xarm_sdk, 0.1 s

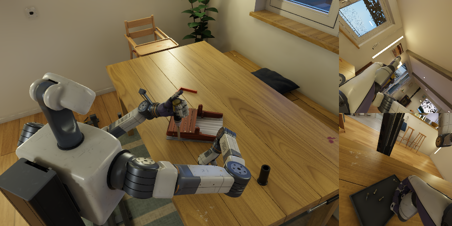R 459 -301 -2, -16 -12 -98, -61 79 0, 0, tips 18 41 105, 19 54 107, 7 45 63, -10 43 56, -22 42 51. L 397 -199 414, -71 -66 25, -70 65 -29, 0, tips 68 -94 80, 22 -49 87, 5 -44 82, -11 -42 79, -29 -46 75. Base. Camera -293 -539 1037, 68 38 -63, 43 -90 -7
right.set_servo_cartesian([458.6, -301.2, -2.0, 179.8, -11.8, -142.4])
right.set_gripper_position(0)
right.move_thumb(18.3, 40.7, 105.2)
right.move_index(19.0, 53.8, 106.8)
right.move_middle(6.6, 44.7, 62.9)
right.move_ring(-9.7, 43.1, 55.8)
right.move_little(-21.8, 41.6, 51.2)
left.set_servo_cartesian([397.1, -198.8, 413.5, -49.5, -67.8, 94.6])
left.set_gripper_position(0)
left.move_thumb(68.0, -93.7, 79.7)
left.move_index(21.8, -49.2, 86.7)
left.move_middle(4.9, -44.3, 82.3)
left.move_ring(-11.1, -41.7, 78.6)
left.move_little(-28.8, -45.7, 74.8)
base.move(0.0, 0.0, 0.0)

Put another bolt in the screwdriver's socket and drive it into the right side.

right.set_servo_cartesian([458.5, -300.7, 9.7, 179.8, -11.7, -142.4])
right.move_thumb(18.4, 45.1, 103.1)
right.move_index(19.8, 49.5, 104.8)
right.move_middle(6.6, 44.0, 63.4)
right.move_ring(-9.8, 43.3, 55.6)
right.move_little(-21.1, 41.1, 51.3)
left.set_servo_cartesian([396.7, -198.9, 414.2, -50.3, -67.9, 95.3])
left.move_thumb(64.7, -95.4, 80.1)
left.move_index(21.8, -48.4, 83.3)
left.move_middle(5.0, -44.5, 78.3)
left.move_ring(-11.4, -42.2, 75.7)
left.move_little(-28.9, -45.5, 73.7)
base.move(0.1, 0.2, 0.0)
